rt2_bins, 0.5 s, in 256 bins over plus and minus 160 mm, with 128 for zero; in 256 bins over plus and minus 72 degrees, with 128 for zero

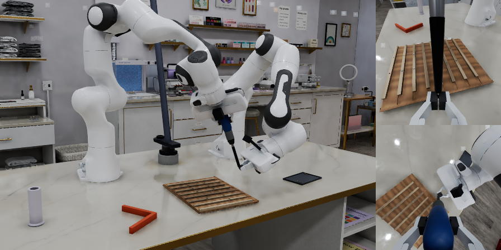R 471 -34 280, -13 54 -83, 75 60 28, 33. L 496 41 93, -30 -83 -47, -94 34 0, 2. Camera 1574 -922 509, -82 54 -17, 55 84 1

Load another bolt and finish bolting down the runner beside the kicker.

0 127 125 133 128 128 128 254 128 129 128 128 128 128 255
